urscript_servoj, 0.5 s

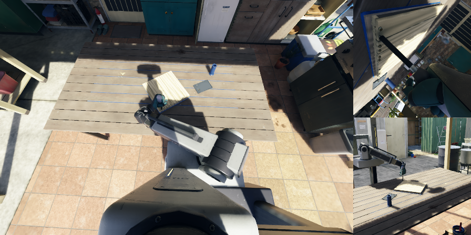R joints -60 63 43 -78 -93 22, 432 244 141, 26 -96 -7, 95 27 -18, 0, tips 35 65 102, 18 32 74, 5 29 74, -9 26 68, -20 27 68. Torso joints 690. Base. Camera 8 174 884, 36 1 -93, 3 -100 0
servoj([-1.0556, 1.0966, 0.043, -1.3549, -1.6245, 0.3872])
rq_move(255)
set_thumb([0.035, 0.065, 0.102])
set_index([0.018, 0.032, 0.074])
set_middle([0.005, 0.029, 0.074])
set_ring([-0.009, 0.026, 0.068])
set_little([-0.020, 0.027, 0.068])
set_torso([0.690])
set_base([0.000, 0.000, 0.0000])

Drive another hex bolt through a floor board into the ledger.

servoj([-1.0532, 1.0871, 0.046, -1.3638, -1.6301, 0.3892])
set_thumb([0.034, 0.068, 0.101])
set_index([0.020, 0.032, 0.074])
set_ring([-0.008, 0.027, 0.057])
set_little([-0.018, 0.028, 0.048])
set_base([0.000, 0.000, -0.0001])
